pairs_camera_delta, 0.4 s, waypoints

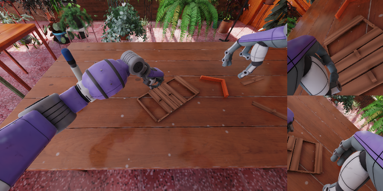R 296 -89 368, 0 64 77, -22 -75 63, 48, tips 15 15 124, 24 78 125, 6 78 125, -10 40 66. L 63 -43 588, 5 61 79, -80 50 -33, 0, tips 18 -41 106, 19 -53 107, 6 -45 62, -10 -43 56. Base. Head -1 50. Camera 478, 0 -64 -77

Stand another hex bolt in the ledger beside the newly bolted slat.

R: position x=+0 y=+0 z=+0 grip=-1 thumb thumb_x=+0 thumb_y=+0 thumb_z=+0 index index_x=+0 index_y=+0 index_z=+0 ring ring_x=+0 ring_y=+0 ring_z=+0 | L: position x=+1 y=+16 z=+21 rotation rx=-0.3 ry=-0.2 rz=+0.6 thumb thumb_x=+0 thumb_y=-4 thumb_z=-3 index index_x=+1 index_y=+3 index_z=-2 middle middle_x=+0 middle_y=+0 middle_z=+0 ring ring_x=+0 ring_y=+0 ring_z=+0 | base forward=+0 left=+0 turn_left=+0.0 | head pan=-0.1 tilt=+0.0
